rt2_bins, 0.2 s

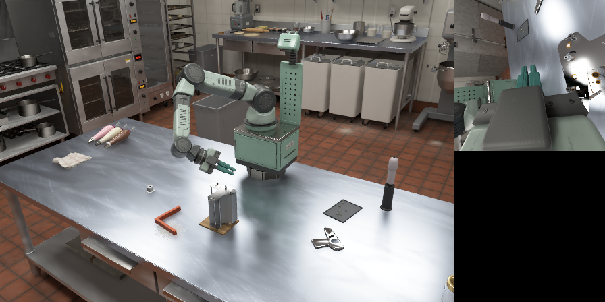R 401 77 206, -49 72 -49, 68 -3 -73, 6. Camera 1507 891 947, -72 -54 -43, -59 81 -4

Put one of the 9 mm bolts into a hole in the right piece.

0 134 113 131 152 112 124 255
